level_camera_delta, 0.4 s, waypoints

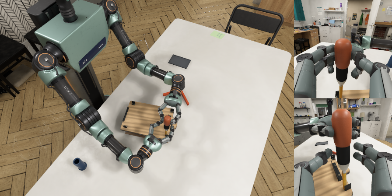R 49 879 419, 61 2 79, 79 0 -61, 43, tips 0 -31 145, 12 30 146, -12 29 146. L 55 834 429, -31 1 -95, -95 -1 31, 27, tips 0 22 145, 12 -22 146, -12 -22 146. Base. Camera 1088, -4 83 56, 100 5 0

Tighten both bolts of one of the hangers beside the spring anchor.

R499497500500501500501t500499500i500500500m500500500 L500493500499501500485t500467483i500527488m500525490 B500500500
